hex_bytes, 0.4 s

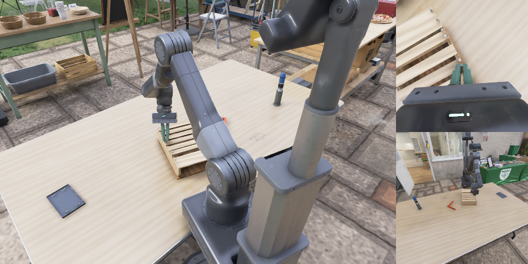R -153 786 978, 2 88 -48, -100 2 1, 6. Base. Camera 1645, 0 61 79, 100 0 0

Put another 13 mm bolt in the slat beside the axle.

7F17F9817800800800FFF800800800
